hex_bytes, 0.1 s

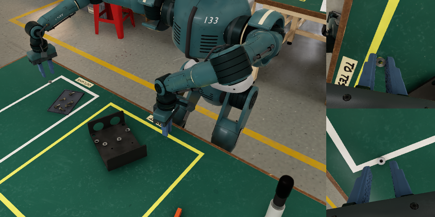R -528 810 1190, 0 100 0, -75 1 -67, 30. L 2 826 830, 0 100 0, -48 0 -88, 16. Base. Camera 867, -1 65 76, 100 1 0

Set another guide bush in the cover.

800800800800800800B977EE80E71A7FA7FA7E2FF0800800800
